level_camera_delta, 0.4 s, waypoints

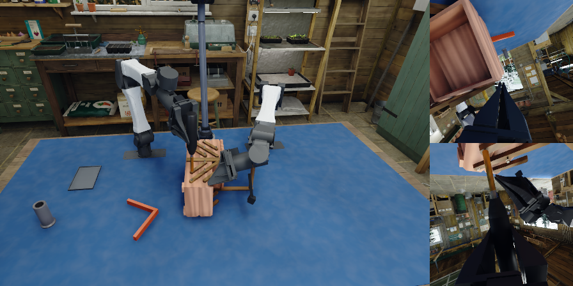R -63 451 700, 59 33 -73, 78 1 63, 35. L 2 578 636, -95 30 -3, -14 -54 -83, 3. Camera 744, 1 55 83, 100 -2 0

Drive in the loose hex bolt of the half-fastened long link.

R502479499500500499490 L500499500499500500501
